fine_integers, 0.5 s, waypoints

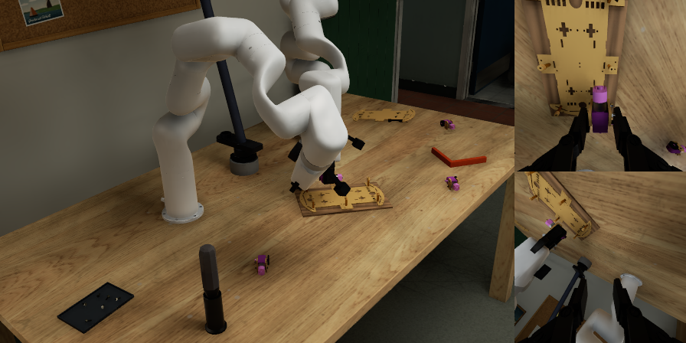R 460 -245 207, -60 40 -70, -2 -88 -48, 36. L 381 -39 113, 3 -6 -100, 77 -63 6, 36. Camera 1227 -1187 815, -63 64 -44, 73 68 -6
45982,-24467,20690,-25161,-1833,8433,3634,38130,-3896,11326,27811,13104,42,3554

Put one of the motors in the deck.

46858,-30953,17729,-27030,2715,7695,3634,38508,-3985,6220,28613,12985,21,27
